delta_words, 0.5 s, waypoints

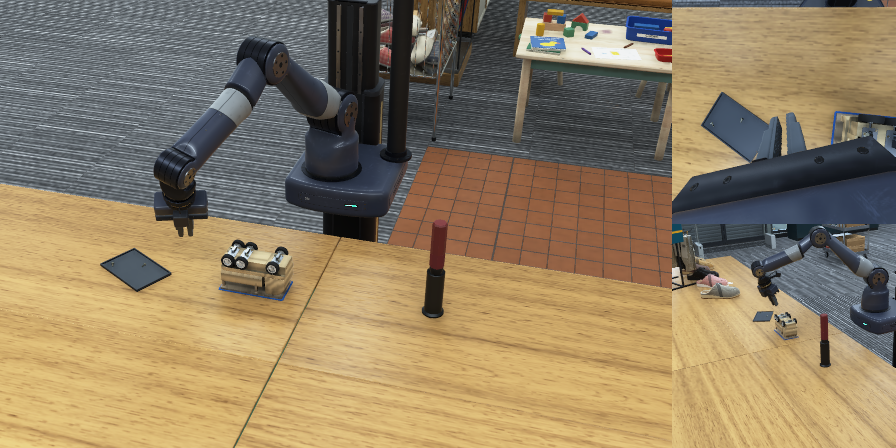R -331 1008 1601, -4 91 40, 99 0 10, 10. Base. Camera 1120, 0 53 85, 100 -1 0

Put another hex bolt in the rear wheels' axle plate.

R left 85 down 38 away 23 tipnear 25 cw 34 tipleft 5
